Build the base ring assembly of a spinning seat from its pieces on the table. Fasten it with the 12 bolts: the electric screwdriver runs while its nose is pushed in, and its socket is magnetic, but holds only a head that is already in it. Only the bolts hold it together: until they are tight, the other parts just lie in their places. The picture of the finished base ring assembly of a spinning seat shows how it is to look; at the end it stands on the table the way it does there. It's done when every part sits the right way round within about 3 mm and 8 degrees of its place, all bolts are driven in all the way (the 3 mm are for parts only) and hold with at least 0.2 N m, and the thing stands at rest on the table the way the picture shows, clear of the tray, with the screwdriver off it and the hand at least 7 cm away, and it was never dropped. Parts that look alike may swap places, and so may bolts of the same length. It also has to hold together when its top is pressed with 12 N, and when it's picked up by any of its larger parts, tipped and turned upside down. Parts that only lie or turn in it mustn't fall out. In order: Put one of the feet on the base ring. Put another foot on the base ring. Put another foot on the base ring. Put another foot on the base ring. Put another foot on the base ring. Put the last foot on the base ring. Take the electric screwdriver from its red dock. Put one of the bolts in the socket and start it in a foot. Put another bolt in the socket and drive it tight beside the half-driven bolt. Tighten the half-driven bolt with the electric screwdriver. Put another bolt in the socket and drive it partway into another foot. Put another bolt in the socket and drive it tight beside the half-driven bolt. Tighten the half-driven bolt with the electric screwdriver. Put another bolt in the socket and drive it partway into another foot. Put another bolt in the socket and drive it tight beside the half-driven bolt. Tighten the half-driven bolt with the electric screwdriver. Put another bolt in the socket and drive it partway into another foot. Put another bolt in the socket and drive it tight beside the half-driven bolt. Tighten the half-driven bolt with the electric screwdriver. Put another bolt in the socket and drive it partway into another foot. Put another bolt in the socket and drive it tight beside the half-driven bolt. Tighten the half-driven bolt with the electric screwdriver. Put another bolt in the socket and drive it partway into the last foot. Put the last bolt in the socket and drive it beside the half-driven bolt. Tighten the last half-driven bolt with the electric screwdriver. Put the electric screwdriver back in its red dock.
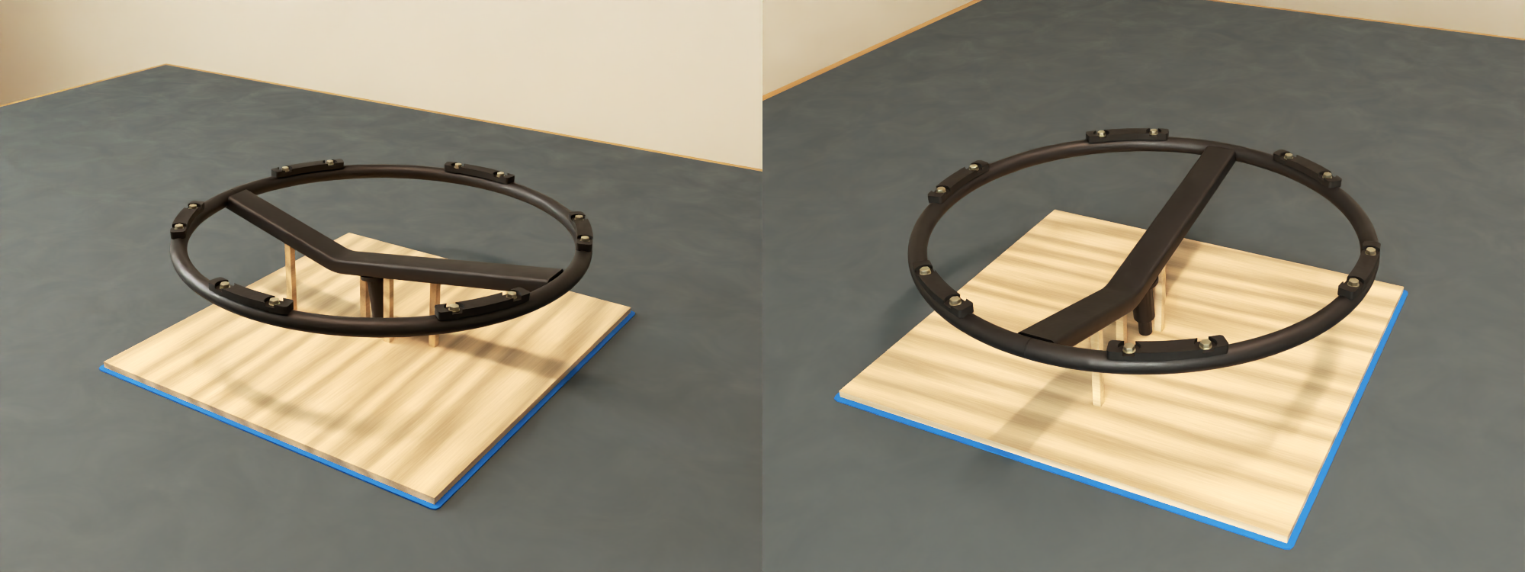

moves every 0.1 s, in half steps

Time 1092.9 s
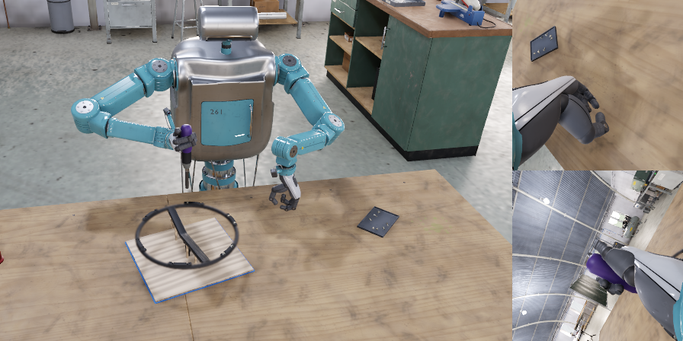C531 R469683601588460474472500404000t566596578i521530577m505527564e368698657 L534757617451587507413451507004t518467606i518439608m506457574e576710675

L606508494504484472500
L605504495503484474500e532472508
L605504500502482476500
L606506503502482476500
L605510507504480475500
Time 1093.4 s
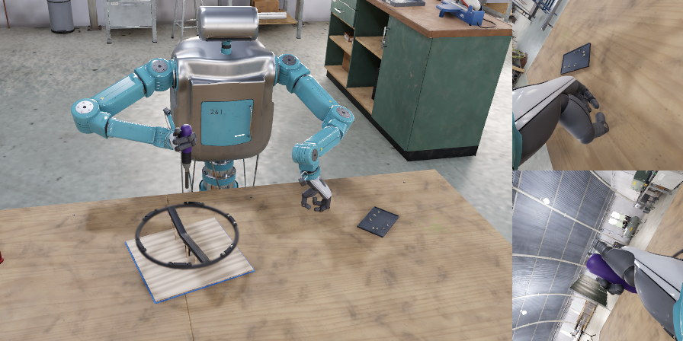C531 R469683601588460474472500404000t566596578i521530577m505527564e368698657 L563760617471596503404472491004t518467606i518439608m506457574e584704678

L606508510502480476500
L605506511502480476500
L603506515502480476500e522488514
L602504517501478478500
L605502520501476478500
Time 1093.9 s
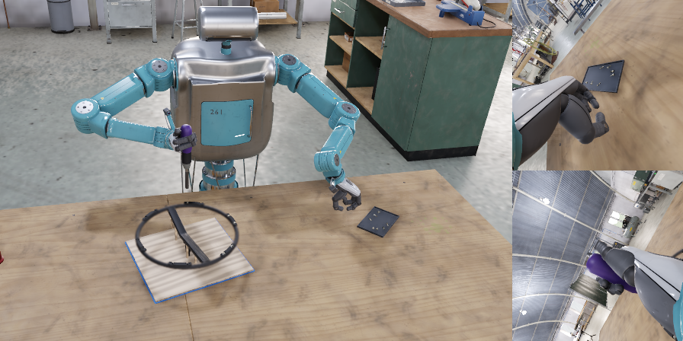C531 R469683601588460474472500404000t566596578i521530577m505527564e368698657 L592761621491600501404492472004t518467606i518439608m506457574e590702682

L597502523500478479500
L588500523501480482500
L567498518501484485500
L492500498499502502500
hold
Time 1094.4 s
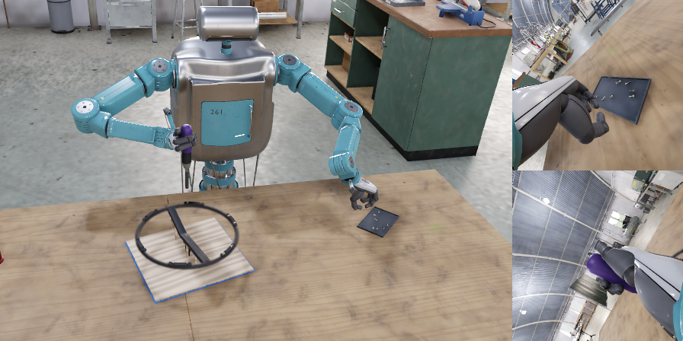C531 R469683601588461474472500404000t566596578i521530577m505527564e368698657 L604761624499600501407500463004t518467606i518439608m506457574e593702685

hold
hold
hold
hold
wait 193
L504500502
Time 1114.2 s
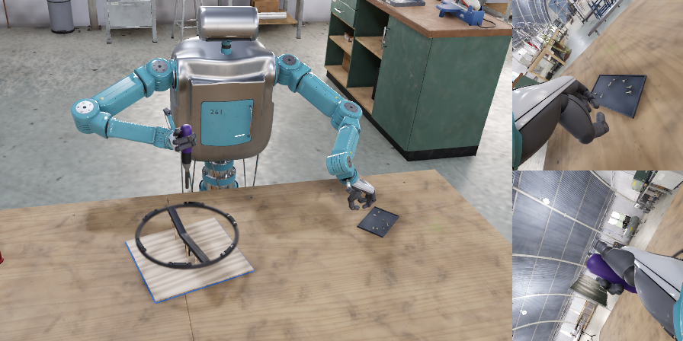C531 R469683601588460474472500404000t566596578i521530577m505527564e368698657 L604761624499600501407500463004t518467606i518439608m506457574e593702685

L511500501501498498500
L524498502501494498500
L543498500500488496500
L558500502500484496500
L564500503501484494500
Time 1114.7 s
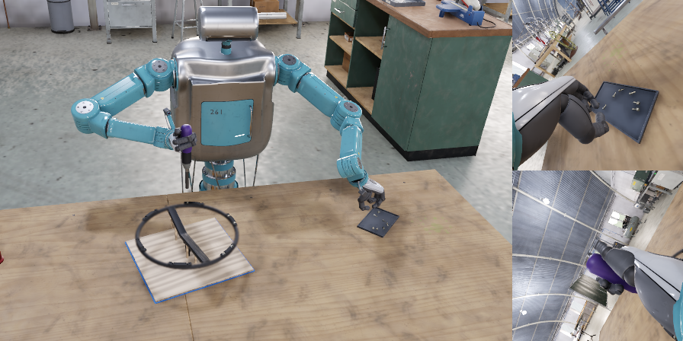C531 R469683601588460474472500404000t566596578i521530577m505527564e368698657 L614761625502600502411503455004t518467606i518439608m506457574e592701684

L564500503501486494500
L548500503500488496500
L529498502499492497500
hold
hold
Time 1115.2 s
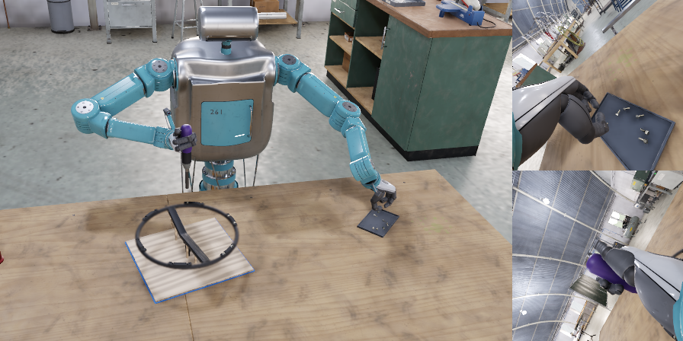C531 R469683601588460474472500404000t566596578i521530577m505527564e368698657 L623761625504600503415505448004t518467606i518439608m506457574e590700682

L500500500
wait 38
L503502499
L505510496500504500500
L507520490500508500500
L512532486498512499500
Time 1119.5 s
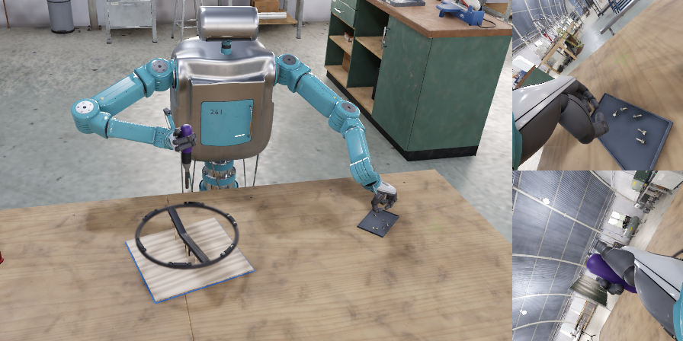C531 R469683601588460474472500404000t566596578i521530577m505527564e368698657 L624763624505600503413505450004t518467606i518439608m506457574e589701681

L514538483498514499500
L511536488500512500500
L507528492
L504518497
L501510498
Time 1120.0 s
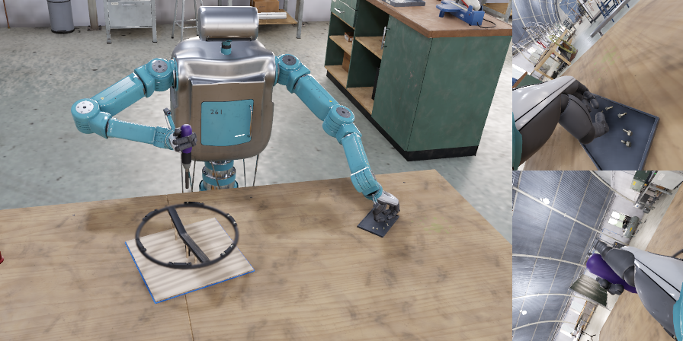C531 R469683601588460474472500404000t566596578i521530577m505527564e368698657 L626771621505600502410505457004t518467606i518439608m506457574e584704678

hold
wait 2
L500500500
hold
L500500500500502500500
hold
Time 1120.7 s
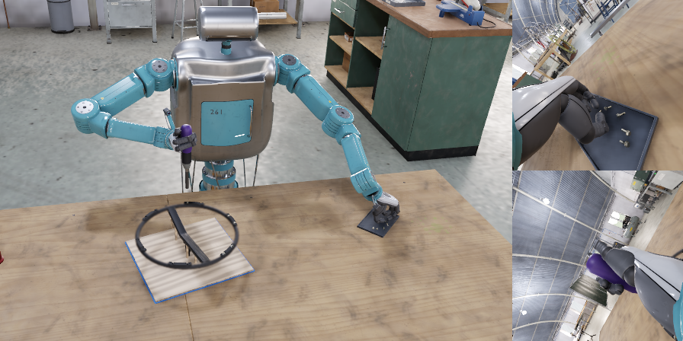C531 R469683601588460474472500404000t566596578i521530577m505527564e368698657 L626772621505600502409505458004t518467606i518439608m506457574e584704678

hold
hold
hold
L500500500
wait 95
L500502500
hold
L499502502
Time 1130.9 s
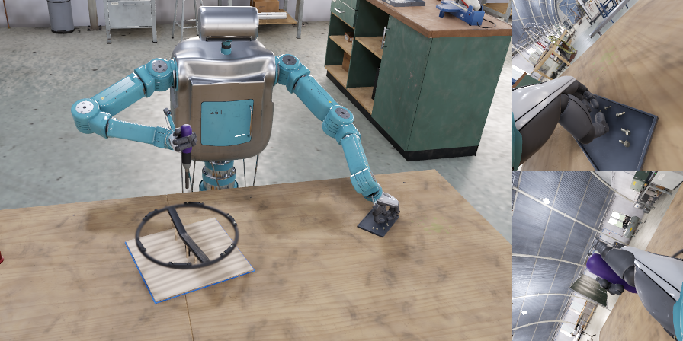C531 R469683601588460474472500404000t566596578i521530577m505527564e368698657 L627772621505600502409505458004t518467606i518439608m506457574e584705678

L499502502t500498500i500502500
L500502500t500498499i500502499
L500504500t500496498i501504498m500500497
Li501504498
Li500502499m500500497
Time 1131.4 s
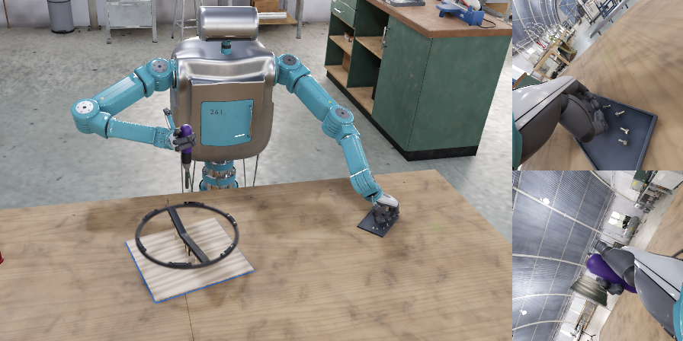C531 R469683601588460474472500404000t566596578i521530577m505527564e368698657 L626773621505600502409505458000t518463605i519443606m506457572e584705678

Lt500498500i500501500m500500497
Li500501500m500500497
Li500502500m500500497
L500502500t500498500m500500497
Li500502500m500500497
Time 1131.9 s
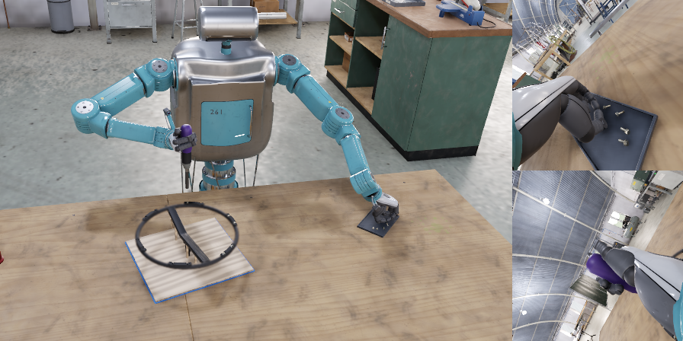C531 R469683601588460474472500404000t566596578i521530577m505527564e368698657 L626773621505600502409505458000t518461604i519445606m506457567e584705678

Lt500498500m500500497
L500504500i500502500
Li500501500m500499498
Lt500500501i500500501m500499500
L500504500500500500500m500499502
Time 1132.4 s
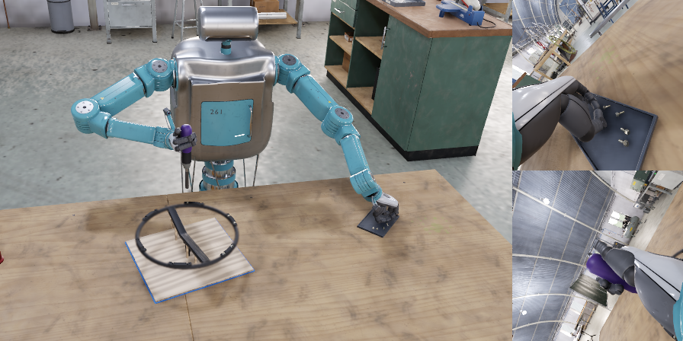C531 R469683601588460474472500404000t566596578i521530577m505527564e368698657 L626773621505600502409505458000t518460605i519446606m507456564e584705678

Lt500498500i500502500m500500501
hold
L500502500m500499498
Lt500498499i500503499
L500504500
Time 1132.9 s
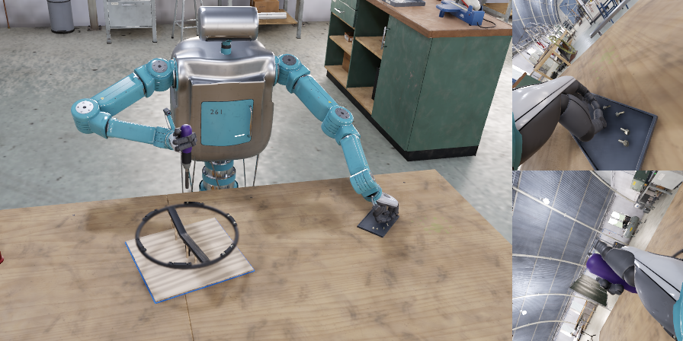C531 R469683601588460474472500404000t566596578i521530577m505527564e368698657 L626773621505600502409506458000t518460605i519446607m507455563e584705678

Lt500497499
hold
hold
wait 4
Le476546507
hold
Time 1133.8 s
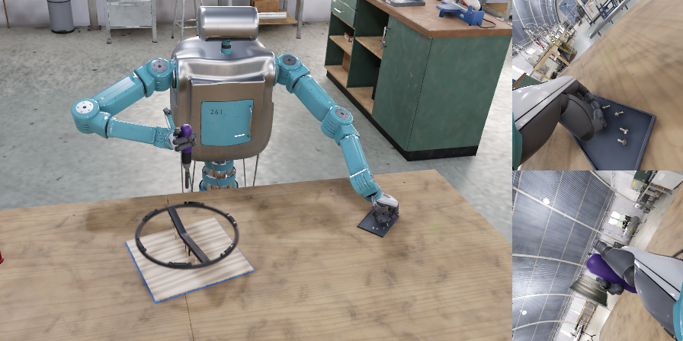C531 R469683601588460474472500404000t566596578i521530577m505527564e368698657 L626772620505600501409505459000t518459605i519446607m507455563e582707678

hold
L504502509
L503492504
L502480501
L501468498500502500500
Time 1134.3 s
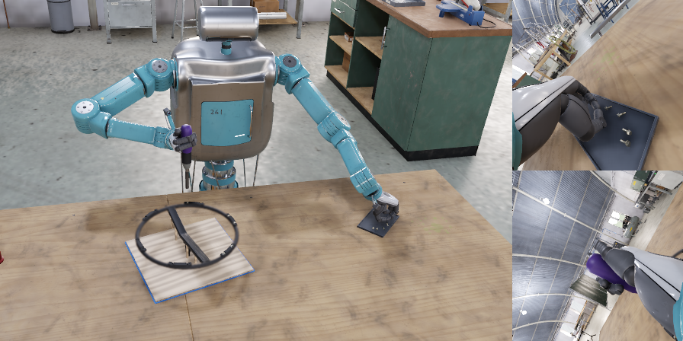C531 R469683601588460474472500404000t566596578i521530577m505527564e368698656 L626771621505600502409505458000t518459605i519446607m507455563e582710680

L497462496500504500500
L490462493503510499500
L483464489504518500500
L475466484506528501500
L469472481508534502500
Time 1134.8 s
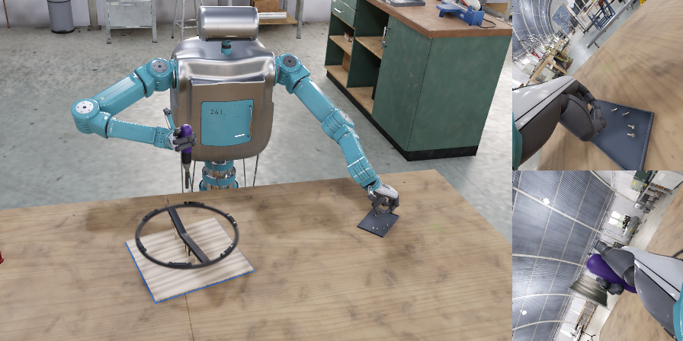C531 R469683601588460474472500404000t566596578i521530577m505527564e368698657 L623761619505600504405506471000t518459605i519446607m507455563e586709682

L466474479510536503500
L463474480508538502500
L460474481509538500500
L459476483509538500500
L460474481509538500500
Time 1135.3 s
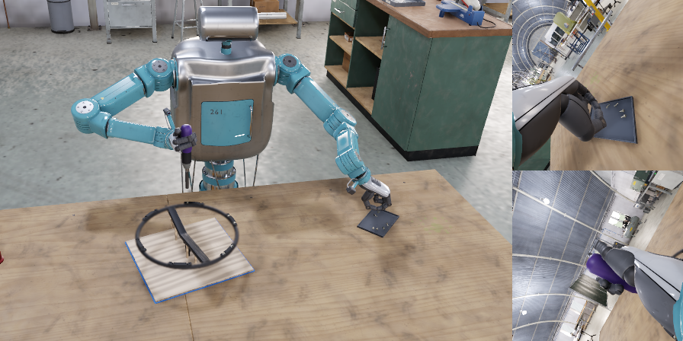C531 R469683601588460474472500404000t566596578i521530577m505527564e368698657 L613754613507599510400507506000t518459605i519446607m507455563e588709684

L461472484507538499500
L461472484507538499500e511488501
L461474484508536498500
L458476484508536498500
L457476483508538498500
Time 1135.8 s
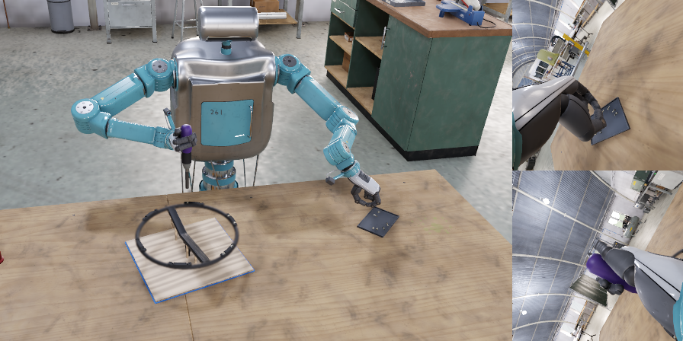C531 R469683601588460474472500404000t566596578i521530577m505527564e368699656 L602747609513598514408507540000t518459605i519446607m507455563e589707684

L456474485506538497500
L456476485507538495500
L457478488506538494500
L456478490506538494500
L456476492506538494500
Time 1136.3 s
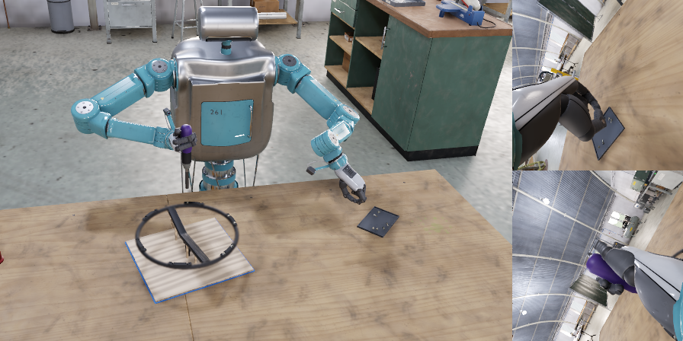C531 R469683601588460474472500404000t566596578i521530577m505527564e368698656 L591741605524596514428508569000t518459605i519446607m507455563e590705684

L455478491506538494500t501497499e505486498
L454480493505536491500
L454482493503536490500
L452484492503538490500i501504498
L454484493504538488500
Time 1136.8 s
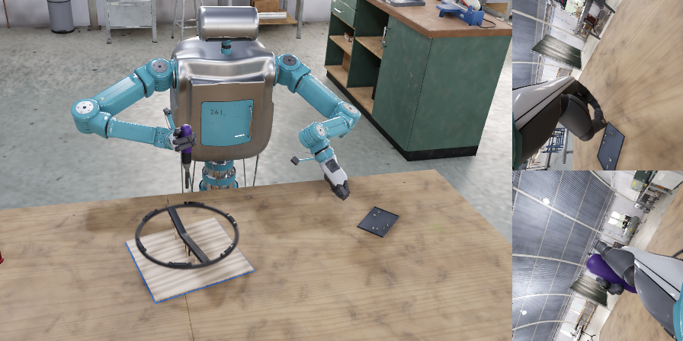C531 R469683601588460474472500404000t566596578i521530577m505527564e368698656 L579735603536593508457509590000t518459606i519446607m507455563e590703683

L454486496502536488500
L454488496500536487500
L454490496499536486500
L454490496500534484500
L456492497498534483500
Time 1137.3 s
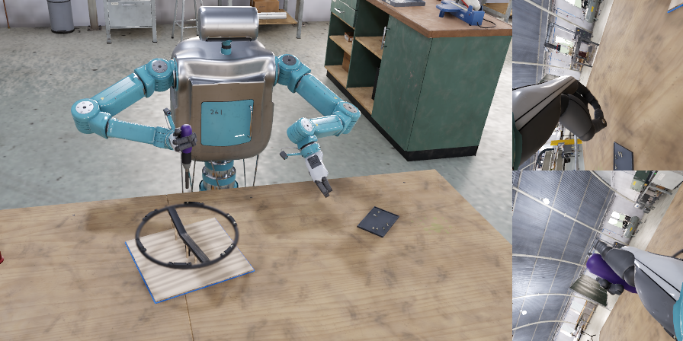C531 R469683601588460474472500404000t566596578i521530577m505527564e368698656 L567732601549587494491512599000t518459606i519447607m507455563e590702682

L455494499498534483500e501492498
L457498500496534482500
L459498500495532479500
L460500503495530479500
L461502504494530478500
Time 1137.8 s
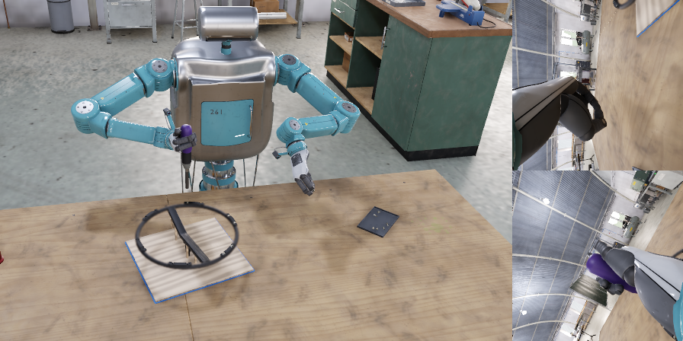C531 R469683601588460474472500404000t566596578i521530577m505527564e368698657 L556731600559577475523513596000t518459606i519447607m507455563e590701682

R510498503 L463504505493530476500
R522496505499496502500 L465508506493528476500
R546496507500492500500 L467510507491528475500
R568496509502488501500 L467510510490526472500
R588494514502486501500 L471512512488524471500
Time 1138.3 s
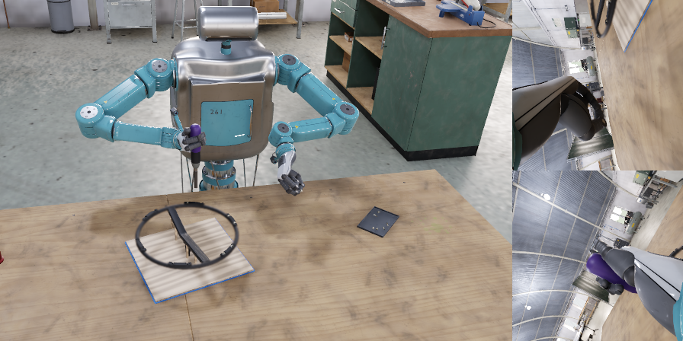C531 R478683603589460479477500403000t566596578i521530577m505527564e374701652 L547732601567558454550511586000t518459606i519447607m507455563e589703682

R601494516499484502500 L473514513488522471500e498504499
R607494517499484502500e579514450 L475514513488520471500t500496498
R607496517502482501500 L479514514488518468500
R606494519502482501500 L482518517486516467500
R606496519501482503500e586506467 L483520518486514467500
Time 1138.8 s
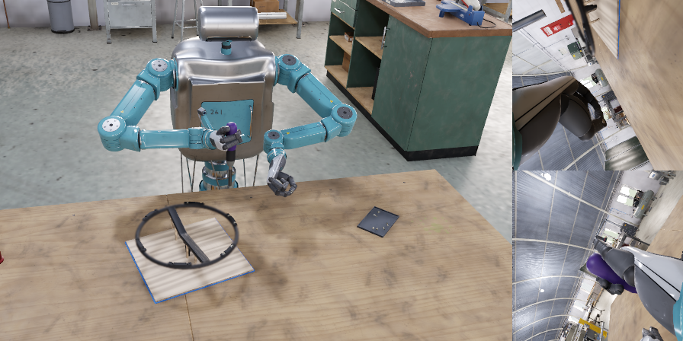C531 R506682608591460493493501400000t566596578i521530577m505527564e395706640 L541735604570532436567503574000t518459606i519447607m507455563e588705682

R607496517499484502500 L487520520487512466500
R609496518502484501500e592498477 L490518519487510466500
R609494518502482501500 L491516520488508468500
R608494520499482502500e591492488 L492514519487506473500
R605496516499482502500 L495512513491504479500
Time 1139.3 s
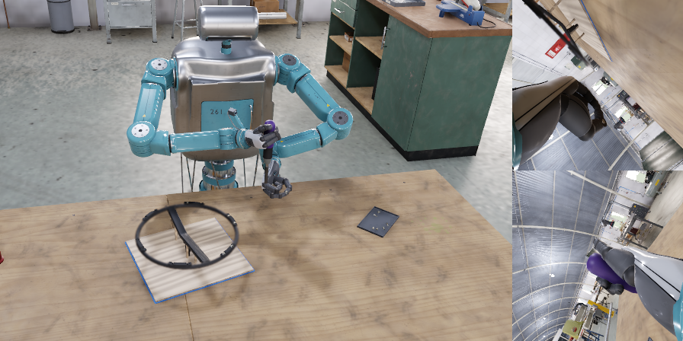C531 R535680614591459508509500400000t566596578i521530577m505527564e420707635 L538738609569504428572491569000t518459606i519447607m507455563e586709683

R606496514501484503500 L500506509494502485500
R597496514502484501500e586492505 L500502504
R583502515502486501500
R557508513501490503500 Li500503499
R533514511501494503500
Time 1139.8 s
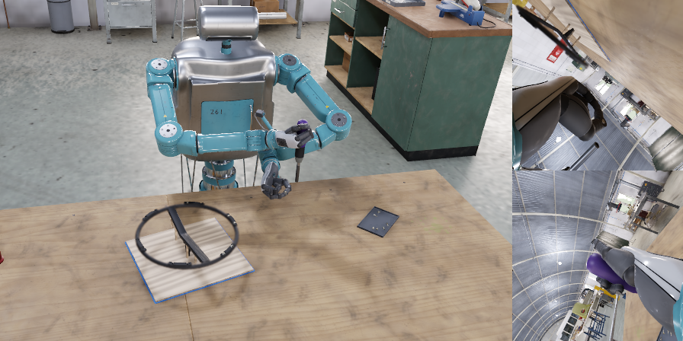C531 R558681619589459520522501403000t566596578i521530577m505527564e440707638 L538739610568497427572488568000t518459606i519447607m507455563e586710683

R511514506
R498512504
R495506502499500502500
hold
hold
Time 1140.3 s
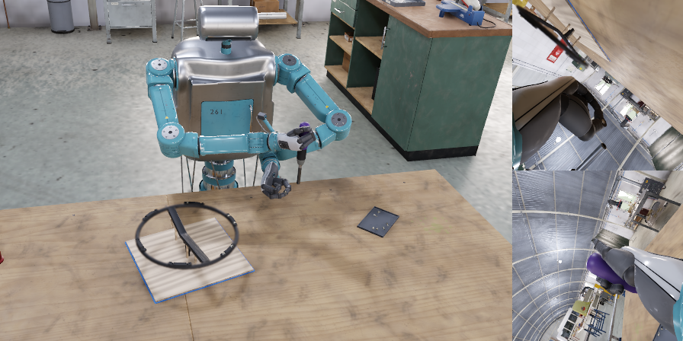C531 R559683620589460521524501403000t566596578i521530577m505527564e441709639 L538739610568497427572488568000t518459606i519447608m507455563e586710683

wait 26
R498498499
R486498492
R469498486e471498491
R458504477e459502492
R453510473e455506494
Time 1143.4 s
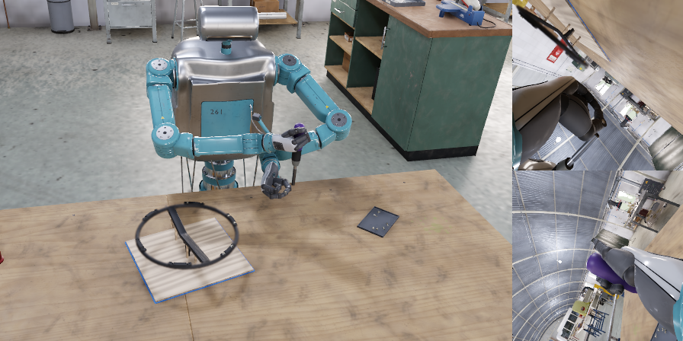C531 R553683617589460521523501403000t566596578i521530577m505527564e436709637 L538739610568498427572488568000t518459606i519447608m507455563e586710683

R466516479
R482518490
R495512497
R498504499
hold
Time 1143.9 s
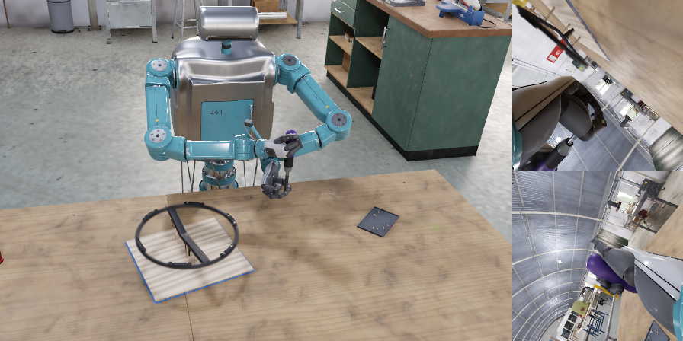C531 R548687614589460521524501403000t566596578i521530577m505527564e431712638 L538739610568497427572488568000t518459606i519447608m507455563e586710683

hold
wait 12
R501500498
R504502497
R503508499e504502500
R503512499
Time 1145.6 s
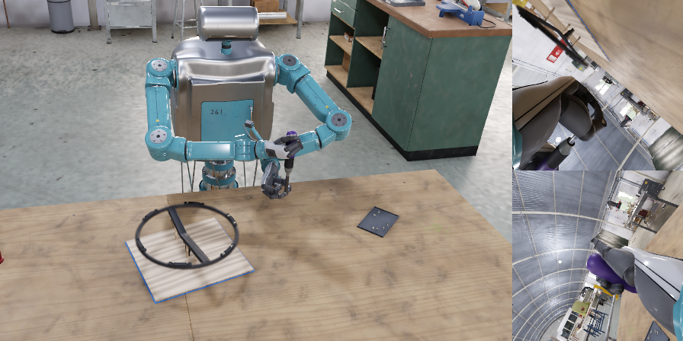C531 R549688614589460521524501403000t566596578i521530577m505527564e432712638 L538739610568498427572488568000t518459606i519447608m507455563e586710683

R501516498
R502516501
R502516501
R500512500
R497502501
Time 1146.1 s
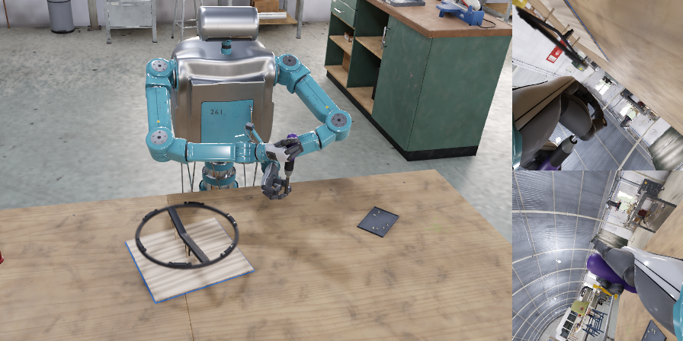C531 R549690614589461521524501403000t566596578i521530577m505527564e432713639 L538740610568497427572488568000t519459606i519446608m507455563e586710683

R497494501
R496490500
R496488500
R496486500
R500484500
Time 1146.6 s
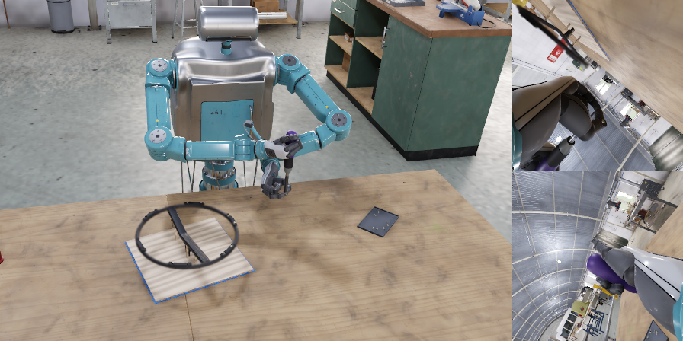C531 R549687614589460521524501403000t566596578i521530577m505527564e431712638 L538739610568497427572488568000t518459606i519446608m507455563e586710683

R502484501
R501486503
hold
hold
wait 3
Li501504498
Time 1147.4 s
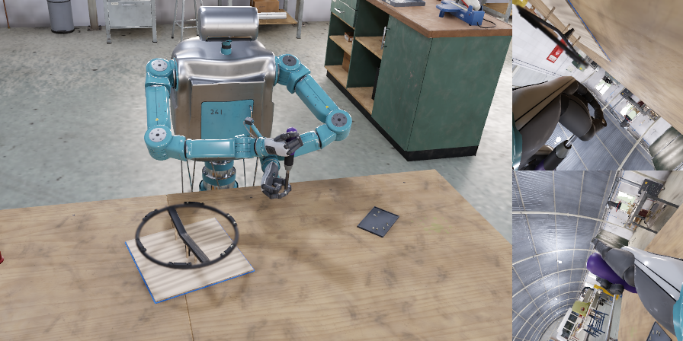C531 R549685614589460521524501403000t566596578i521530577m505527564e431711637 L538739610568497427572488568000t518459606i519446608m507455563e586710683

R501500498e501496498 L500500500498508499500
R499504497 L502500501498522499500
L504500502496532498500e542470523
R501502498 L502498501496536498500
R501502498 L502498501498536499500
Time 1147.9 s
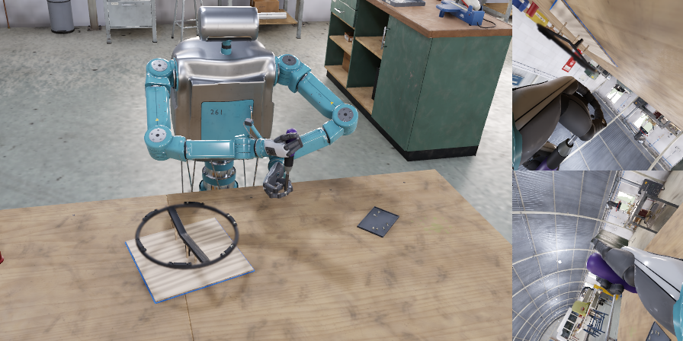C531 R549686613589460521524501403000t566596578i521530577m505527564e431711637 L537739609552495415584488553000t518459606i519447608m507455563e593705687

L502498501498536499500
L502500501496536498500
R500500500 L503500499496536498500
L504500502498528499500e519480519
R500500500
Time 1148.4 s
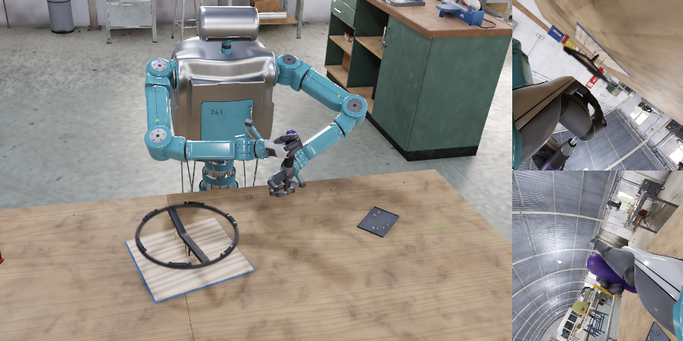C531 R549686613589460521524501403000t566596578i521530577m505527564e431712638 L537739609524493403596488525000t518459606i519447608m507455563e601699695

L500500500
hold
hold
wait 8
R502500501
R501502503
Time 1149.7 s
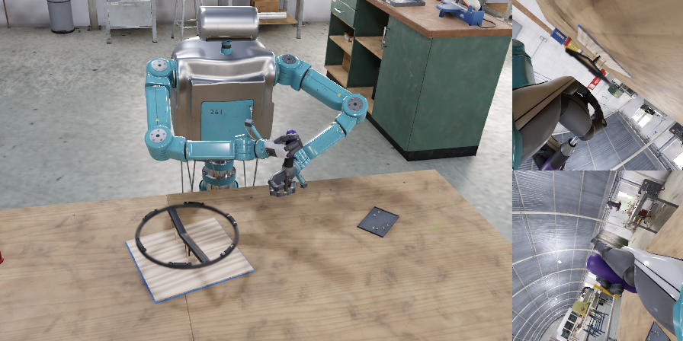C531 R549687613589460521524501403000t566596578i521530577m505527564e431712638 L537739609523493403596488524000t518459606i519447608m507455563e601699695

R503504504
R501508503
R502514501
R502516501e503508504
R504516502
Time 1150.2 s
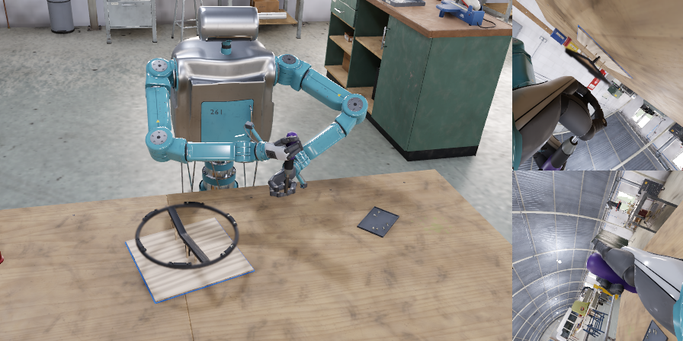C531 R549689614589460522524500403000t566596578i521530577m505527564e432713639 L537739609523493403596488524000t519459606i519447608m507455563e601699695

R503516499
hold
R500500500
R497492501
R496488500
